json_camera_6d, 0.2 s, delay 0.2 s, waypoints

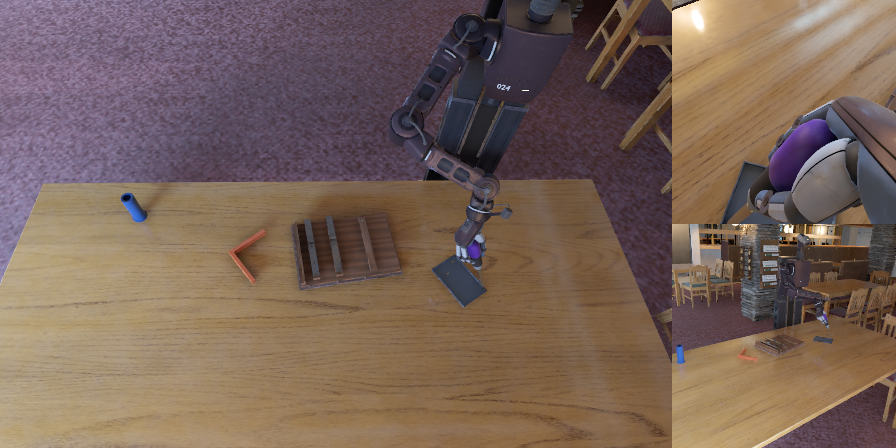R 388 91 1153, 44 75 49, -86 51 -2, 22, tips 13 21 104, 20 54 104, 5 57 104, -8 36 47, -18 35 43. Base. Camera 1180, 2 -52 -85
{"arm": {"position": [0.388, 0.091, 1.153], "rotation": [0.265, 0.412, -0.872, -0.858, 0.513, -0.018], "gripper": 0.022, "thumb": [0.013, 0.021, 0.104], "index": [0.020, 0.054, 0.104], "middle": [0.005, 0.057, 0.104], "ring": [-0.008, 0.036, 0.047], "little": [-0.018, 0.035, 0.043]}, "base": [0.000, 0.000, 0.000]}

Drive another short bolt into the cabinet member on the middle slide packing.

{"arm": {"position": [0.370, 0.087, 1.167], "rotation": [0.095, 0.407, -0.909, -0.860, 0.494, 0.131], "gripper": 0.007, "thumb": [0.013, 0.037, 0.100], "index": [0.019, 0.050, 0.103], "middle": [0.006, 0.050, 0.101], "ring": [-0.008, 0.035, 0.047], "little": [-0.018, 0.035, 0.043]}, "base": [0.000, 0.000, -0.001]}
